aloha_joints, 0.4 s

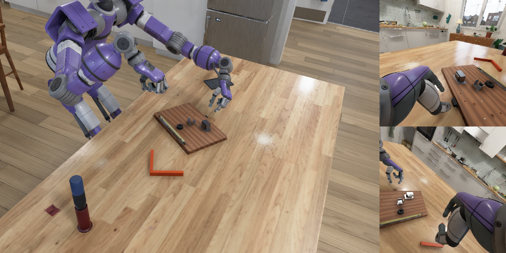R joints 78 54 -17 115 63 -99 23, 514 -285 1037, 0 0 -100, 98 18 0, 10, tips 17 29 107, 18 65 108, 7 43 75, -10 40 66. L joints 87 13 -32 37 81 -68 -23, 650 63 815, -32 -50 -80, -84 54 0, 17, tips 15 -25 124, 15 -69 125, 6 -43 74, -10 -40 66. Torso joints 384. Base. Camera 1036 -1211 1717, -29 73 -62, 90 42 8
[1.512, 0.231, -0.563, 0.648, 1.417, -1.194, -0.398, 0.17, 0.015, -0.025, 0.124, 0.015, -0.069, 0.125, 0.006, -0.043, 0.074, -0.010, -0.040, 0.066, 1.367, 0.949, -0.290, 2.000, 1.099, -1.731, 0.395, 0.10, 0.017, 0.029, 0.107, 0.018, 0.065, 0.108, 0.007, 0.043, 0.075, -0.010, 0.040, 0.066, 0.384, 0.000, 0.000, 0.000]

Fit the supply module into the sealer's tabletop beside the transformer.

[1.457, 0.204, -0.570, 0.673, 1.403, -1.151, -0.405, 0.17, 0.015, -0.024, 0.124, 0.015, -0.069, 0.125, 0.006, -0.043, 0.075, -0.010, -0.040, 0.066, 1.367, 0.949, -0.290, 2.001, 1.098, -1.731, 0.396, 0.10, 0.017, 0.030, 0.107, 0.018, 0.065, 0.108, 0.007, 0.043, 0.075, -0.010, 0.040, 0.066, 0.384, 0.000, 0.000, 0.000]
